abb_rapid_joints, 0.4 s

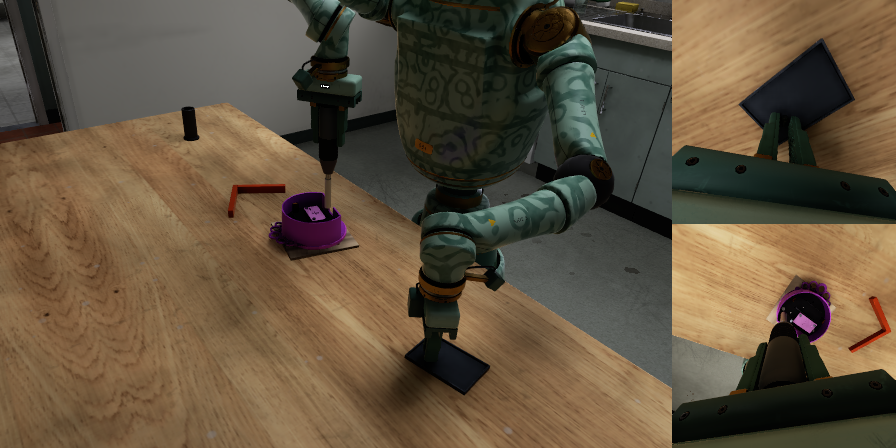R joints 116 -3 -106 76 -97 95 10, 479 67 251, 0 0 -100, 57 -82 0, 37. L joints 47 46 -36 70 89 -107 5, 526 434 21, 1 0 -100, 61 79 0, 13. Torso joints 301. Base. Camera 1039 873 649, -50 -70 -52, -82 57 2
T_ROB_R: MoveAbsJ [116.2,-2.7,-106.0,75.5,-96.9,94.6,10.3], vmax, fine, tool0;
T_ROB_R: g_MoveTo 37.2;
T_ROB_L: MoveAbsJ [47.0,45.7,-36.1,70.3,89.2,-107.1,4.7], vmax, fine, tool0;
T_ROB_L: g_MoveTo 12.9;
Set_torso [300.7];
Set_base [0.0,0.0,0.0];

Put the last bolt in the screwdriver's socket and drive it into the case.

T_ROB_R: MoveAbsJ [116.3,-2.7,-105.9,75.6,-96.9,94.6,10.3], vmax, fine, tool0;
T_ROB_R: g_MoveTo 27.2;
T_ROB_L: MoveAbsJ [49.0,45.3,-36.6,70.5,90.6,-109.7,10.1], vmax, fine, tool0;
T_ROB_L: g_MoveTo 18.9;
